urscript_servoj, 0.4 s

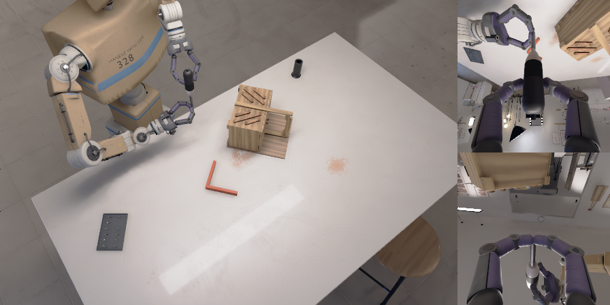R joints 47 36 -113 106 51 11 -44, 366 -15 969, 49 84 22, -87 50 1, 0, tips 0 -8 129, 0 6 131. L joints 135 7 -93 120 -63 1 86, 360 -16 1123, 48 -35 -80, 58 81 -1, 28, tips 0 22 145, 0 -23 146. Torso joints 497. Base. Camera 996 -780 2135, -28 47 -84, 85 52 0
servoj([0.8244, 0.6334, -1.9717, 1.8456, 0.8949, 0.1838, -0.7762]) # right
rq_move(255) # right
set_thumb([0.000, -0.008, 0.129]) # right
set_index([0.000, 0.006, 0.131]) # right
servoj([2.3573, 0.1194, -1.6249, 2.0870, -1.1011, 0.0261, 1.4977]) # left
rq_move(198) # left
set_thumb([0.000, 0.022, 0.145]) # left
set_index([0.000, -0.023, 0.146]) # left
set_torso([0.497])
set_base([0.000, 0.000, 0.0000])

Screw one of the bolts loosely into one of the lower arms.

servoj([0.8267, 0.6340, -1.9721, 1.8467, 0.8932, 0.1822, -0.7782]) # right
rq_move(221) # right
set_thumb([0.000, -0.018, 0.130]) # right
set_index([0.000, 0.015, 0.131]) # right
servoj([2.3569, 0.1202, -1.6244, 2.0868, -1.1005, 0.0262, 1.4977]) # left
rq_move(228) # left
set_thumb([0.000, -0.006, 0.133]) # left
set_index([0.000, 0.018, 0.123]) # left
